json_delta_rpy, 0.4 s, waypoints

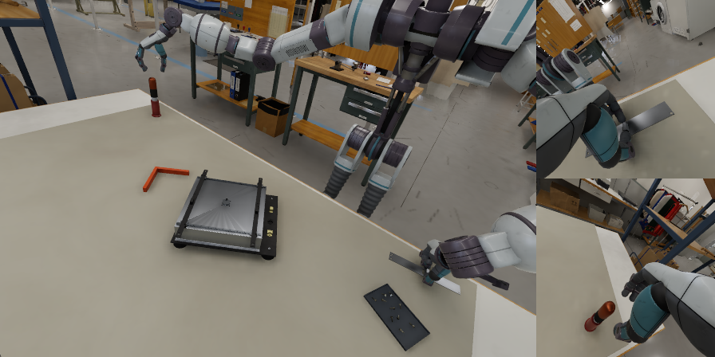R 349 -1050 242, 0 1 -100, 77 -64 -1, 59, tips 21 18 153, 33 98 155, 9 98 155. L 343 358 3, -3 -1 -100, 98 21 -3, 10, tips 25 -37 133, 26 -80 135, 8 -54 93. Base. Camera 1074 167 652, -68 -42 -60, -61 78 15

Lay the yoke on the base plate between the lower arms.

{"right": {"position": {"x": 0.0, "y": 0.1, "z": 0.1}, "thumb": {"thumb_x": -0.2, "thumb_y": -0.1, "thumb_z": 0.4}, "index": {"index_x": 0.0, "index_y": 0.2, "index_z": 0.0}, "middle": {"middle_x": 0.0, "middle_y": 0.4, "middle_z": 0.2}}, "left": {"position": {"x": 0.0, "y": 0.1, "z": -2.7}, "rotation": {"roll": 0.0, "pitch": -0.1, "yaw": 0.0}, "thumb": {"thumb_x": -0.1, "thumb_y": 0.0, "thumb_z": 0.0}, "index": {"index_x": -0.5, "index_y": 0.9, "index_z": -0.3}, "middle": {"middle_x": 0.0, "middle_y": -0.1, "middle_z": -0.2}}, "base": {"forward": 0.0, "left": -0.2, "turn_left": 0.0}}
